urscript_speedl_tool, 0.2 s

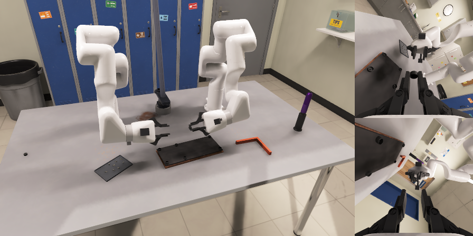R -49 662 935, 94 11 32, -10 -82 57, 31. L 98 663 975, -94 13 -31, -28 -82 50, 16. Camera 816, 1 54 84, 100 -2 0

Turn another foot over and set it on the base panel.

speedl(in_tool([0.092, -0.007, -0.212, 0.40, 0.35, 0.02]), a=5) # right
rq_move(174) # right
speedl(in_tool([-0.040, -0.016, -0.012, 0.54, -0.42, -0.08]), a=5) # left
rq_move(227) # left
